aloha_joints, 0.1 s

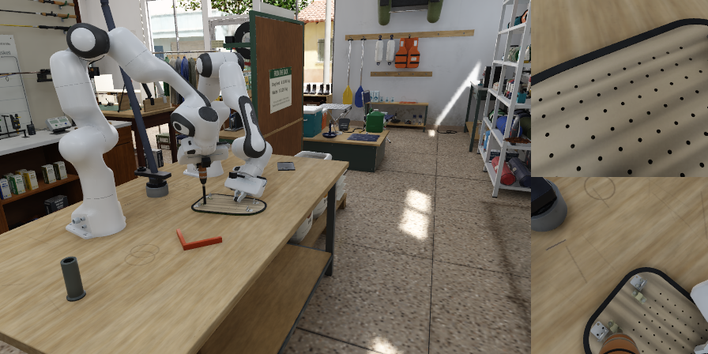R joints 19 -8 23 152 51 52 46, 296 -44 187, -42 38 -82, 68 74 -1, 33. L joints 35 28 -1 135 93 43 22, 410 34 25, -18 -69 -70, -96 27 -2, 0. Camera 1134 -1221 605, -40 86 -32, 91 42 -2
[0.618, 0.494, -0.023, 2.362, 1.616, 0.751, 0.383, 0.01, 0.332, -0.137, 0.404, 2.653, 0.882, 0.914, 0.811, 0.41]

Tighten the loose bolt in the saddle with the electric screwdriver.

[0.614, 0.513, -0.022, 2.354, 1.614, 0.762, 0.385, 0.06, 0.334, -0.135, 0.405, 2.657, 0.888, 0.904, 0.804, 0.29]
